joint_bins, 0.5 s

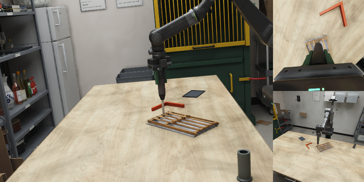R joints 0 51 63 1 66 56, 673 -60 957, 0 2 -100, -83 -55 -1, 36. Torso joints 478. Base. Camera 612 1558 1312, 11 -97 -24, -99 -9 -11

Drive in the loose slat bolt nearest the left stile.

152 150 82 164 176 96 61 128 128 128 128
